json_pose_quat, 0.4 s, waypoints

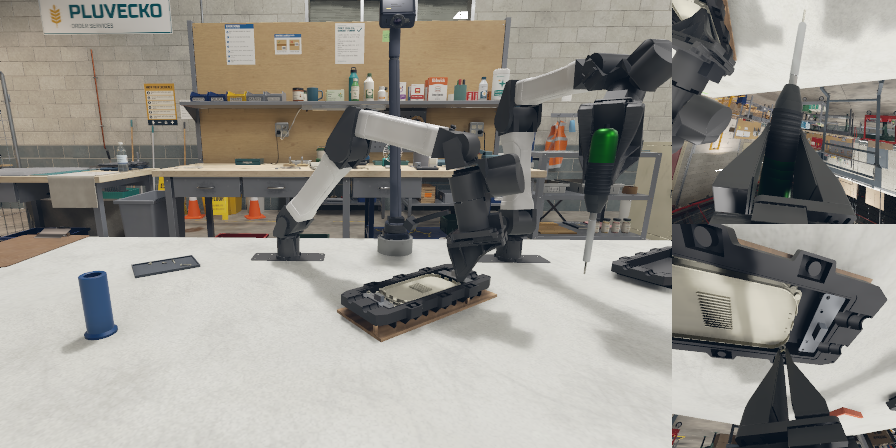R 335 83 54, 12 22 -97, -87 49 0, 6. L 405 275 254, 60 -56 -57, 68 73 0, 35. Camera 1019 -143 312, -97 -3 -22, -3 100 0
{"right": {"position": [0.335, 0.083, 0.054], "rotation": [0.110, -0.499, 0.857, 0.066], "gripper": 0.006}, "left": {"position": [0.405, 0.275, 0.254], "rotation": [0.434, 0.325, 0.823, -0.169], "gripper": 0.035}}

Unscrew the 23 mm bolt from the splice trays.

{"right": {"position": [0.333, 0.083, 0.054], "rotation": [0.084, -0.748, 0.651, 0.099], "gripper": 0.000}, "left": {"rotation": [0.434, 0.325, 0.823, -0.170], "gripper": 0.025}}
